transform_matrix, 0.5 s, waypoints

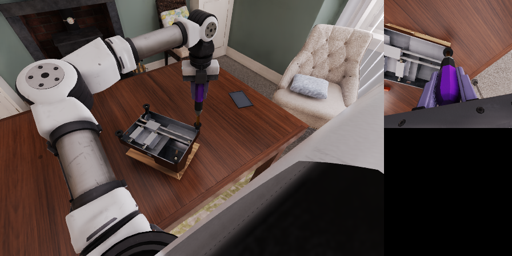R 637 -355 302, 1 0 -100, -51 -86 -1, 29. Base. Head -35 48. Camera 235 -45 693, 55 -38 -74, -57 -82 0
matrix: 0.858 -0.514 0.008 0.637 -0.514 -0.858 0.003 -0.355 0.005 -0.006 -1.000 0.302; gripper: 0.029
base: 0.000 0.000 0.000
head: -0.608 0.839

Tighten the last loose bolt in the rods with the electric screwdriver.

matrix: 0.856 -0.515 0.042 0.617 -0.514 -0.857 -0.029 -0.329 0.051 0.003 -0.999 0.320; gripper: 0.017
